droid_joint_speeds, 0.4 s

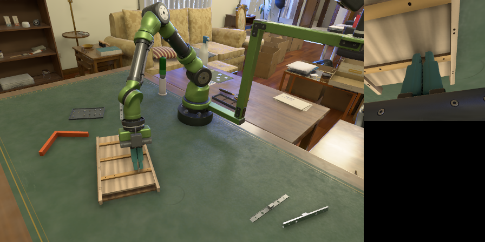R joints 18 36 40 108 -26 38 -49, 425 149 812, 12 27 -95, -91 42 0, 6. Camera 721 629 1331, -60 -60 -53, -73 69 5

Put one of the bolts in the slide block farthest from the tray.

[-0.01, 0.02, -0.01, -0.01, -0.01, -0.01, 0.00, 0.78]
